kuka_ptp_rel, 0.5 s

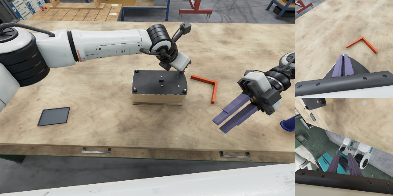R joints 83 78 -104 100 -35 84 24, 292 -252 891, -41 76 -50, -45 -65 -62, 30. L joints 88 -2 -99 70 -107 45 -151, 569 -192 874, 39 -50 -78, -79 -62 0, 6. Torso joints 316. Base. Head -5 55. Camera 142 -7 1275, 58 -5 -82, -9 -100 0

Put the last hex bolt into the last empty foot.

L: PTP_REL {A1 -0.10, A2 -0.04, A3 -0.04, A4 -0.13, A5 -0.01, A6 -0.08, A7 -0.08}
L: GRIP(0.1)
